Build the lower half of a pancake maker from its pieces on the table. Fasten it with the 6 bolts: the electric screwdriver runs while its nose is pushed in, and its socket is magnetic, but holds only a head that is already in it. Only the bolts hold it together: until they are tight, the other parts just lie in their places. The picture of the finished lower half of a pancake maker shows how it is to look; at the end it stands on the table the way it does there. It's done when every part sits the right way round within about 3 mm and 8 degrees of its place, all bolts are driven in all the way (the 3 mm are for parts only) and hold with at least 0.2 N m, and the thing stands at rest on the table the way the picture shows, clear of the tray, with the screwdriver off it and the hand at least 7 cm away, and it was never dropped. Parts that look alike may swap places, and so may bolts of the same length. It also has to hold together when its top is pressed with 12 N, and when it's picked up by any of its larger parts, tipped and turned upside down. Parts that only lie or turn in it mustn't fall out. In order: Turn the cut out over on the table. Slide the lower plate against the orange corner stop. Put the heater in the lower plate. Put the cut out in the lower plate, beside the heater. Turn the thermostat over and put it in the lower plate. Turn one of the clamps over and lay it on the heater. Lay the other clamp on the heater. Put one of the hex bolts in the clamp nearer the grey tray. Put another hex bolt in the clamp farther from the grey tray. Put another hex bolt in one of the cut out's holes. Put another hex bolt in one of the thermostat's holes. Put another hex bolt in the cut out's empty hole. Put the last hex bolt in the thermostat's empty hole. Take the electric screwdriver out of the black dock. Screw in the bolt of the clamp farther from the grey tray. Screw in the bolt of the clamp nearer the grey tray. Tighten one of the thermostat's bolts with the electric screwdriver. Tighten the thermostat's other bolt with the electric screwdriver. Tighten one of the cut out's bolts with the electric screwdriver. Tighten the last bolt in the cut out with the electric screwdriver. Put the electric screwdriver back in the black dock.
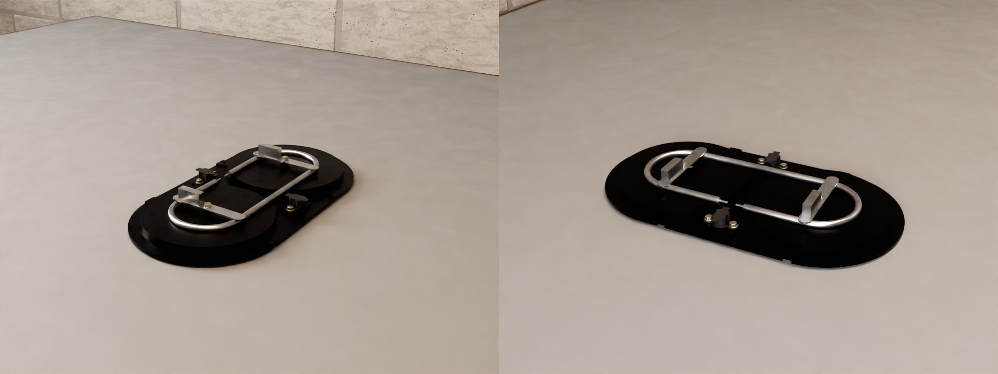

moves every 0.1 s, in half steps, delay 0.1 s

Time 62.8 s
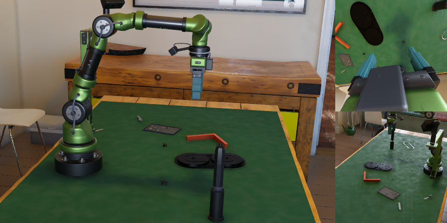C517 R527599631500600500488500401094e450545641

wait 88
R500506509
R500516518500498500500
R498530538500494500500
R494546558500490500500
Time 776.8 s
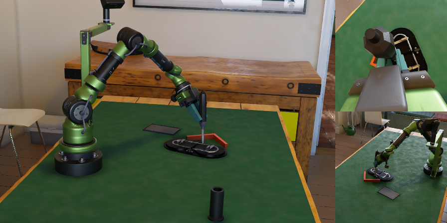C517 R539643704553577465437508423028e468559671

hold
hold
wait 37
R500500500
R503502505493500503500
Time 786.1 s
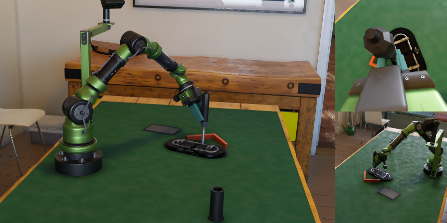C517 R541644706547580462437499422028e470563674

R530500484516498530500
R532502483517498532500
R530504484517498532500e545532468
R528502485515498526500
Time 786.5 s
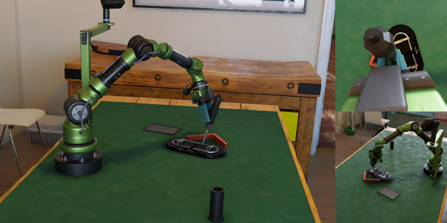C517 R547645702526593473439494421028e477566667

R524496486512500521500
R516490492507500510500
R509486496
R504490498
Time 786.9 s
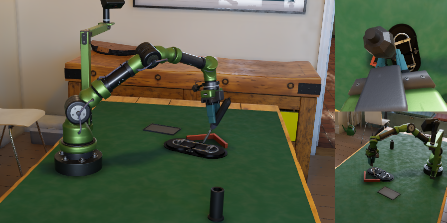C517 R551644700514597480440493421028e484572664

hold
hold
R500498500
hold
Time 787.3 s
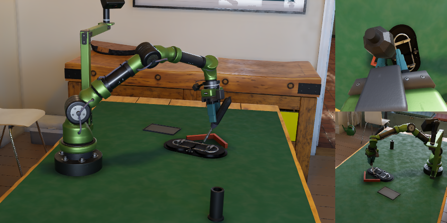C517 R551643700514597480440493421028e484572663

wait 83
R500494500
R500488500
R500474500
R500454500
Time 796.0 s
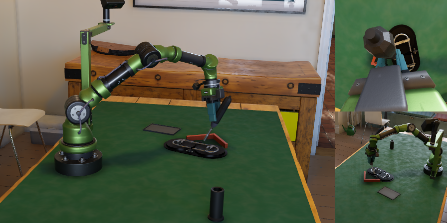C517 R551642700514597480440493421028e484572663

R498436496
R498426490498502501500
R496428478496504500500
R496442460493508499500
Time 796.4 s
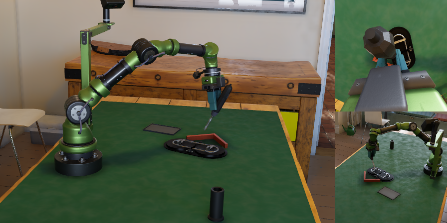C517 R551628698514597480439492421028e481569664

R496460440490514498500
R495478418488520497500
R492490404488524497500
R489496397486526498500
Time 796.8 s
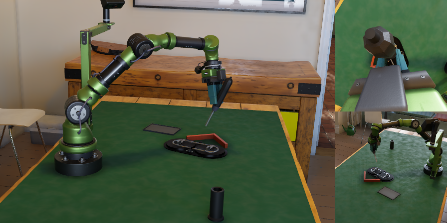C517 R550621684513595471430488430028e477564661

R486496396485526496500e483478464
R490496394485526496500
R492496393487526495500
R490496394487526495500
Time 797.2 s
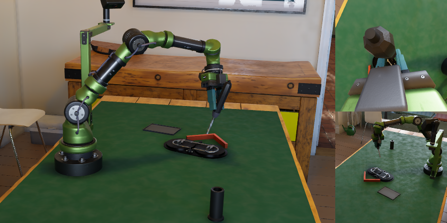C517 R548621662508591460418484446028e473558653

R488496395487526495500
R488496395487526495500
R488496395488526494500
R490496394488528494500
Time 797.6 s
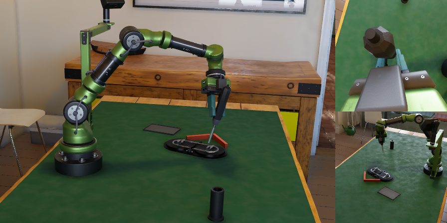C517 R546620639503587450408483464028e470556648

R493496395488528494500
R493496395488526494500
R492498393490526494500
R493498391490528494500e511510466
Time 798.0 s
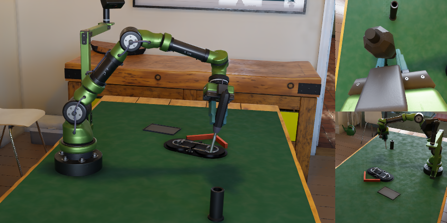C517 R544620616496583444402485485028e470555643

R493496391490528494500
R494496392490528494500
R494498392492526493500
R494496392491526491500
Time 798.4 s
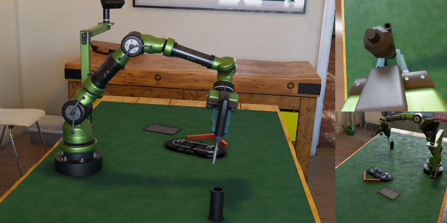C517 R543620593488579441401489507028e473558636

R494496392491526491500
R491498396492528493500
R487500402494526492500
R488500419495520494500
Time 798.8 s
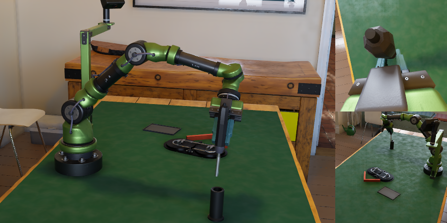C517 R541620570480577440404496527028e478564628

R493500439496516495500
R500500462496510497500
R501504479
R501514493499502498500
